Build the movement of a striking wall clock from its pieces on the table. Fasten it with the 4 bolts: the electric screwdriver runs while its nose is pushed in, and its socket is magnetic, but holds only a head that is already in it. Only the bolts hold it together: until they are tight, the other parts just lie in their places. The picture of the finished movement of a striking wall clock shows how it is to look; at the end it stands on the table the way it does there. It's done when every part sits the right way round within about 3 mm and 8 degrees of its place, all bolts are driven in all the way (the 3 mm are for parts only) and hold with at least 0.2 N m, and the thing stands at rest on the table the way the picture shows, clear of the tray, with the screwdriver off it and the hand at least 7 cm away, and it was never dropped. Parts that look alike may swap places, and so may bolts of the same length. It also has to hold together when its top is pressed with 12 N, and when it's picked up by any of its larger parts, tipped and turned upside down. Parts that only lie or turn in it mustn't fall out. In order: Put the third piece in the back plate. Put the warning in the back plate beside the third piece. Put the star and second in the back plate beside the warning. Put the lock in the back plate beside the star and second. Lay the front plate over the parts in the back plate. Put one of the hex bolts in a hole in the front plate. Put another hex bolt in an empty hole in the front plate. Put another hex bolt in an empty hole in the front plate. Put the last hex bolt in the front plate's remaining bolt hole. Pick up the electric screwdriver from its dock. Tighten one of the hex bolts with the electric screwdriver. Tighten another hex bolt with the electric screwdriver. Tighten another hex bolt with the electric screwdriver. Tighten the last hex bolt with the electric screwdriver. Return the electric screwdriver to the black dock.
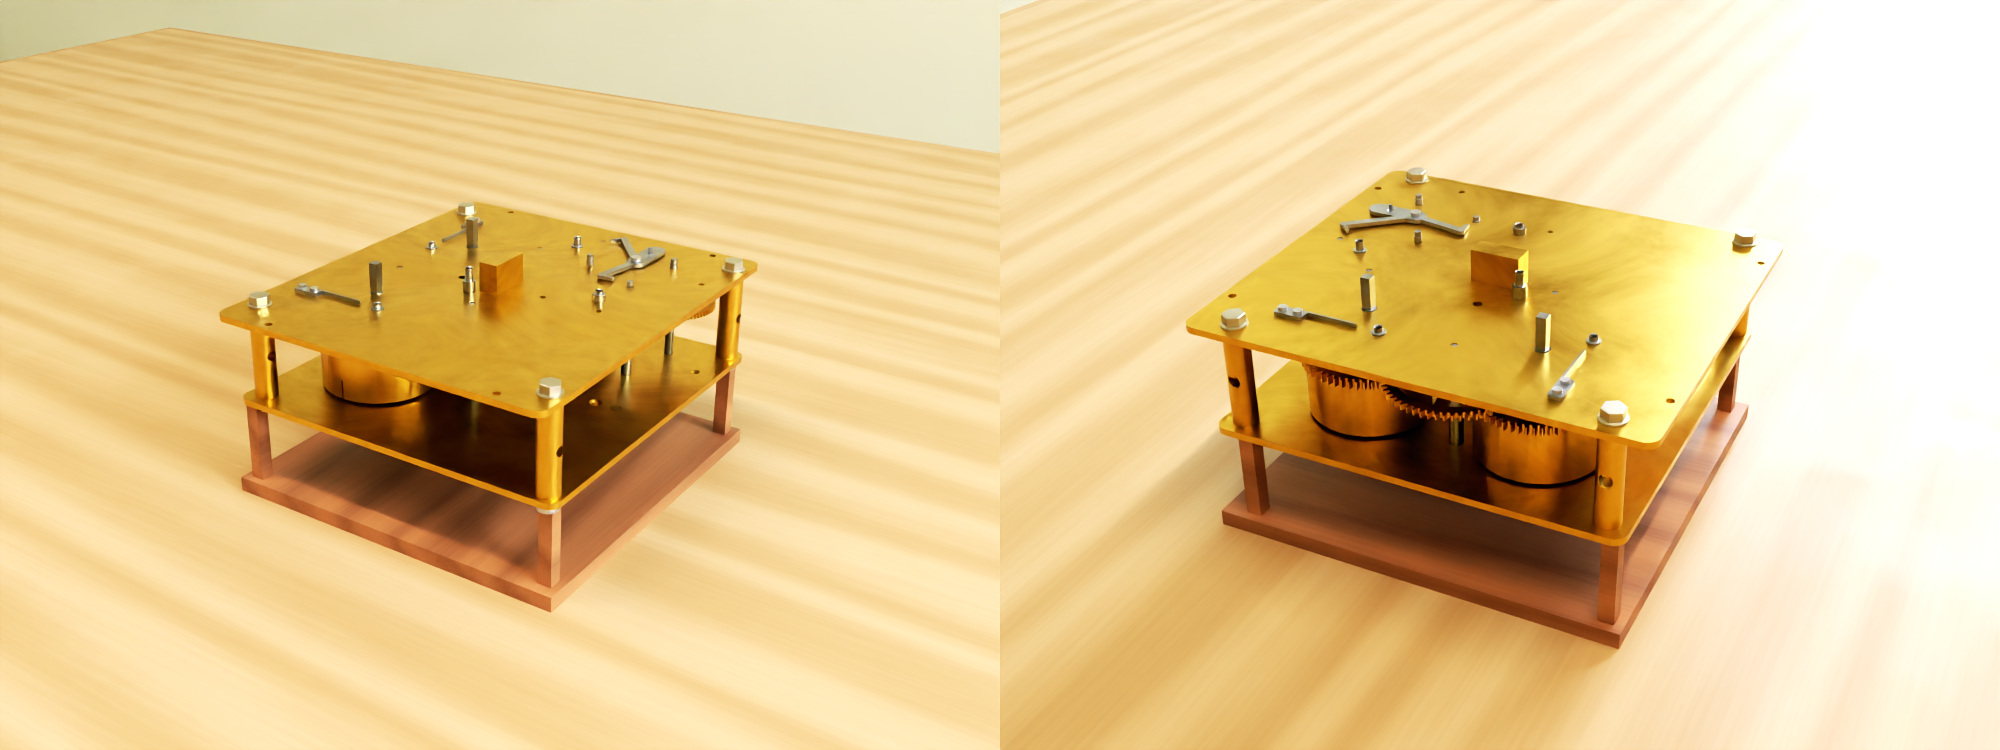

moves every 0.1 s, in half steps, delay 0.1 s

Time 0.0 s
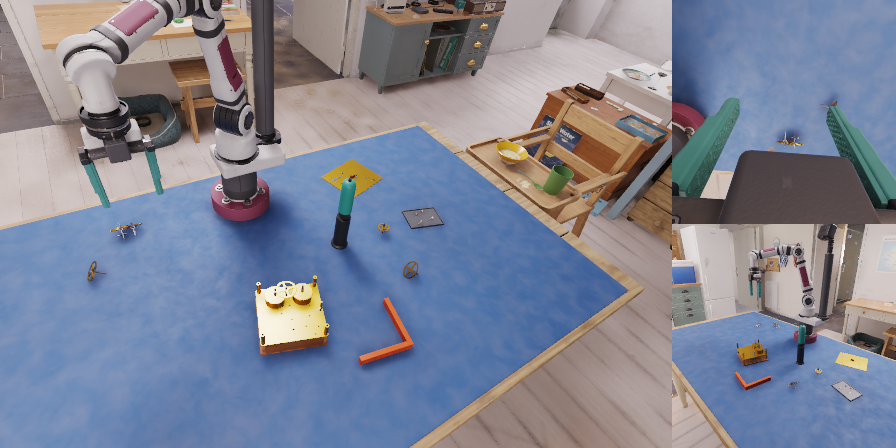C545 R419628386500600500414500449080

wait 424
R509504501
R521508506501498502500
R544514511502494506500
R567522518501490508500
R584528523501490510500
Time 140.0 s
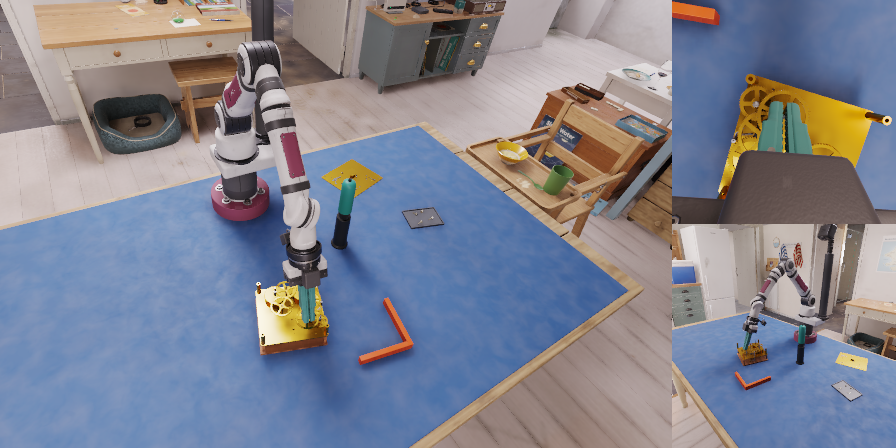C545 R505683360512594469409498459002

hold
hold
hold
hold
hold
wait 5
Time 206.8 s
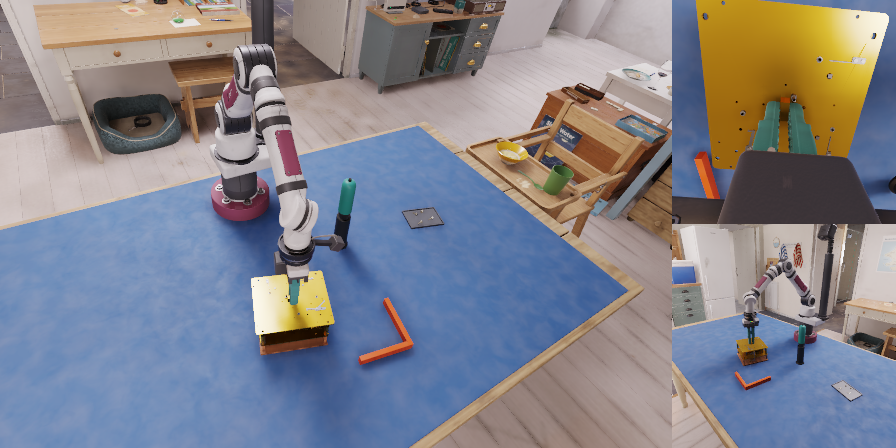C545 R496679371499600499479501598008

R502502499500500500500
R502500499
R502500499
R502500499
R502500499
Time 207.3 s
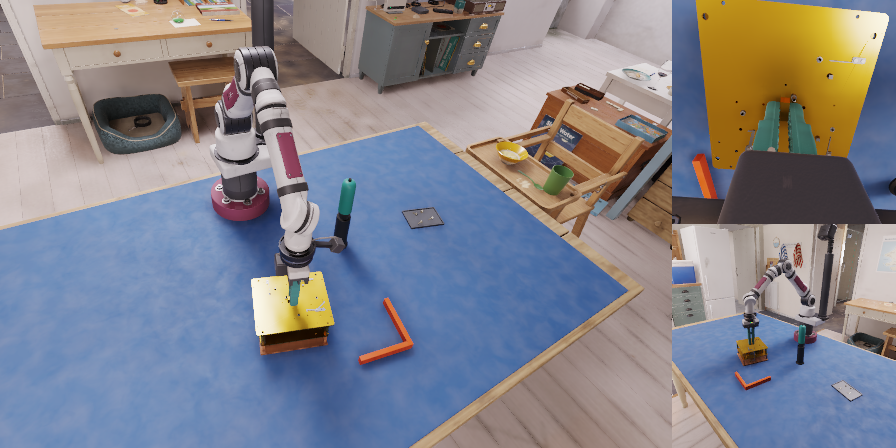C545 R496680371499600499478500598008

R502500499
R502500499
R502500499
hold
R502500499
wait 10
R500500500
hold
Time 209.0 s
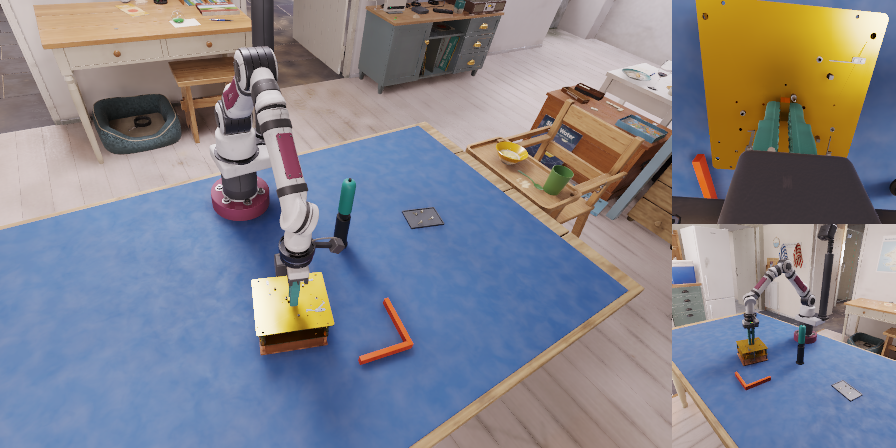C545 R496681371499600499479501598008

R500498500
R500496500
R500494500
hold
hold
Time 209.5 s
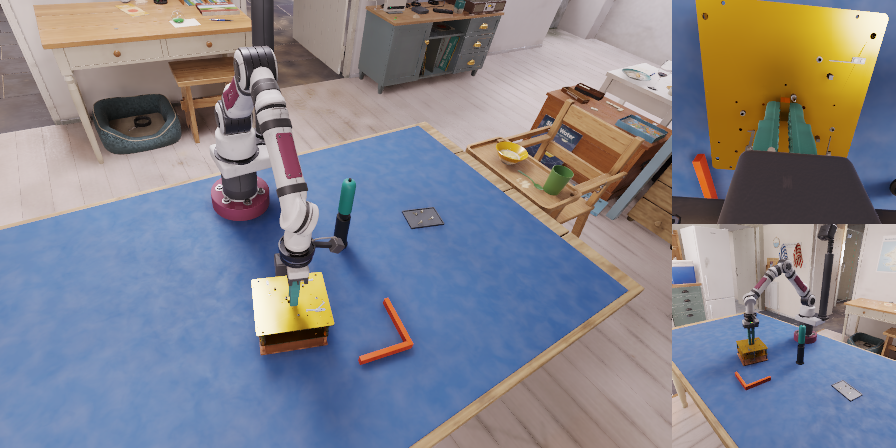C545 R496680371499600499479501598008

hold
R502496499
R502498499
hold
R502500499
hold
R502500499
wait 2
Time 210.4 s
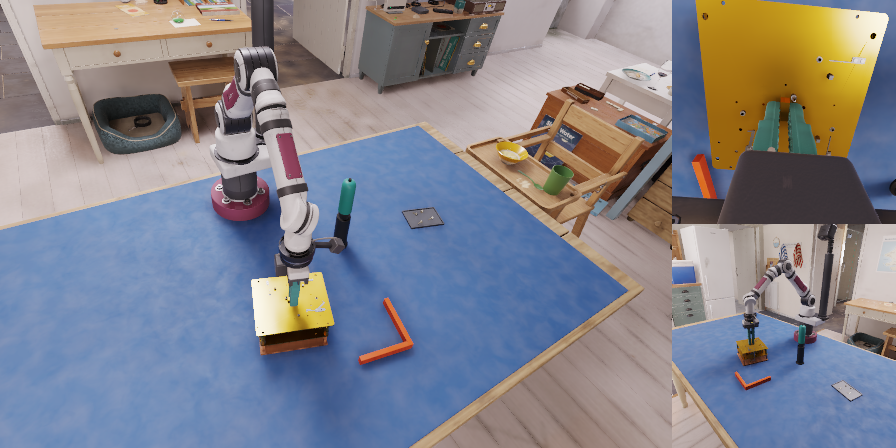C545 R496681371499600499478501598008

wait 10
R500498500
hold
hold
R498496501
hold
R500494500
hold
hold
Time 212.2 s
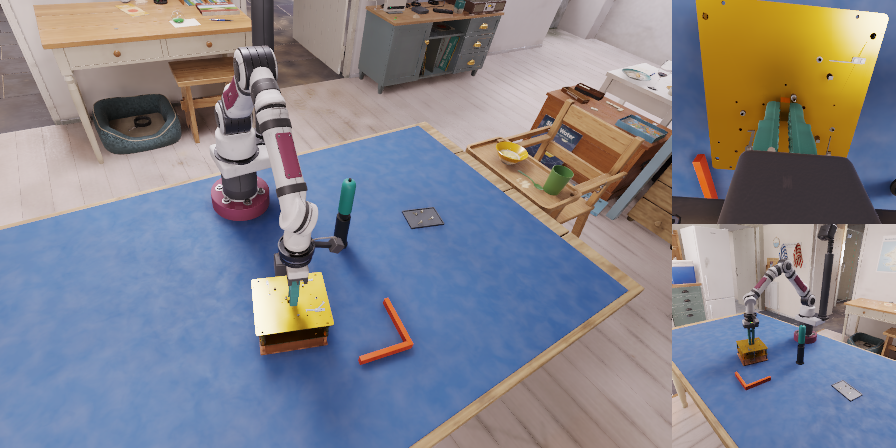C545 R496680371499600499479501598008

R502496499
hold
R502498499
R502500499
hold
R502500499
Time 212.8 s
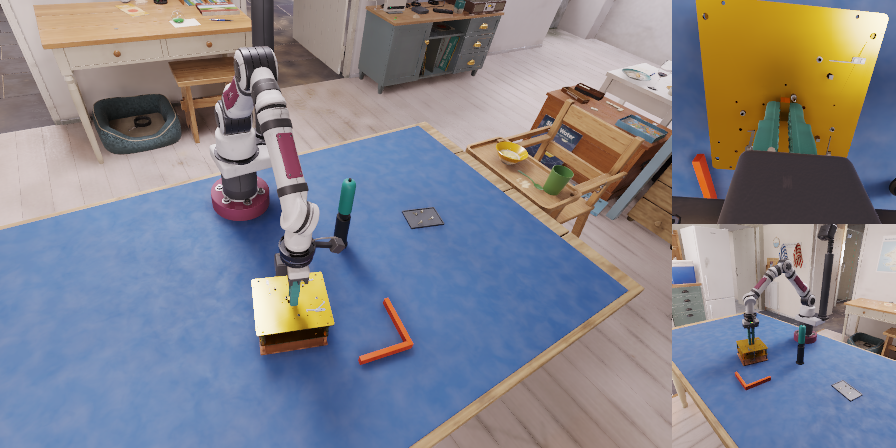C545 R496680371499600499478500598008

R502500499
R502500499
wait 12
R500498500
hold
hold
R498496501
hold
R500494500
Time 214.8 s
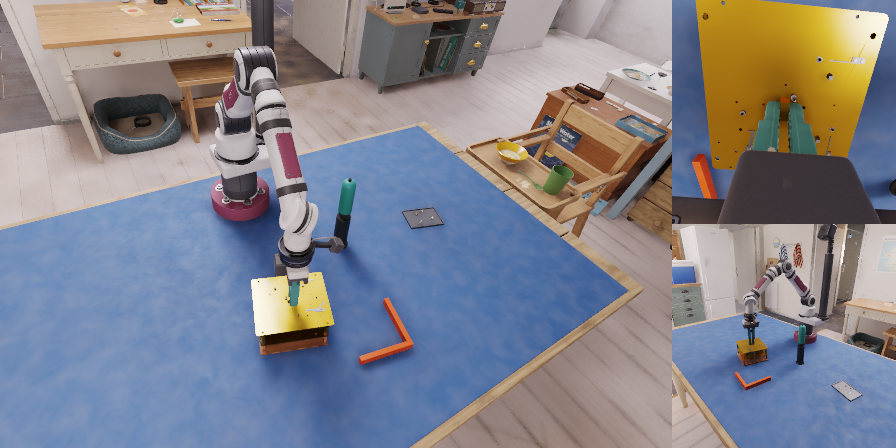C545 R496680371499600499479501598008

hold
R502496499
hold
hold
R501498497
hold
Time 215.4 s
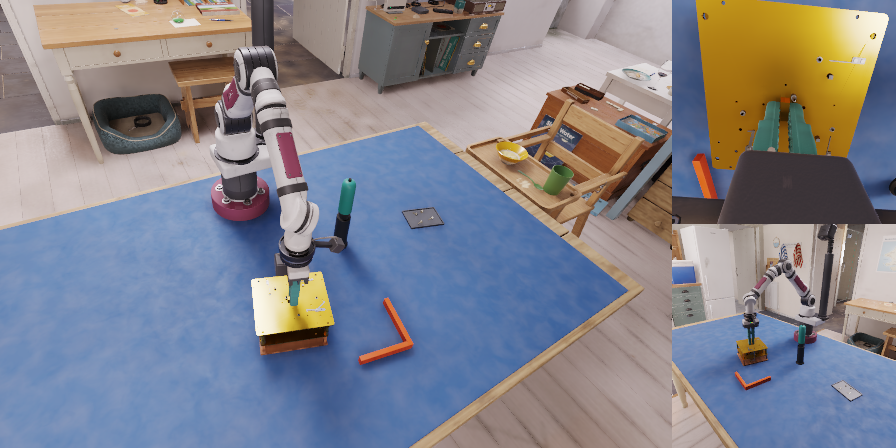C545 R496680371499600499478500598008

R501500497
R502500499
R502500499
hold
hold
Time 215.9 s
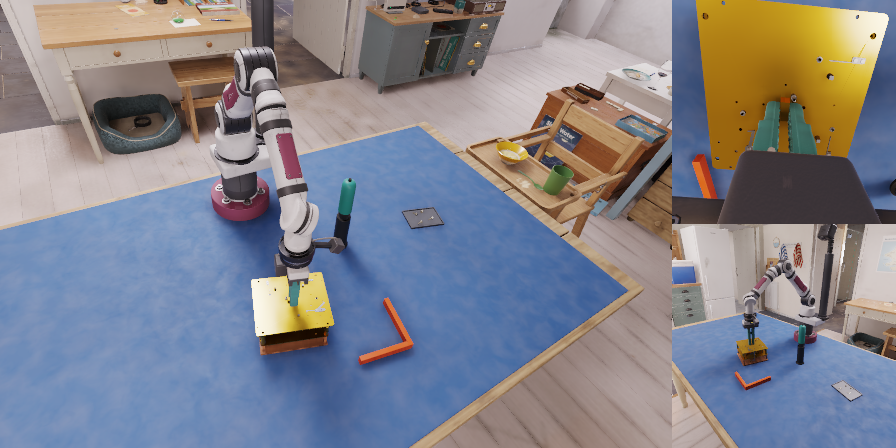C545 R496681371499600499479500598008

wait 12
R502498499
hold
R502496499
R502494499
hold
hold
hold
hold
hold
R502498499
R501500497
hold
R501500497
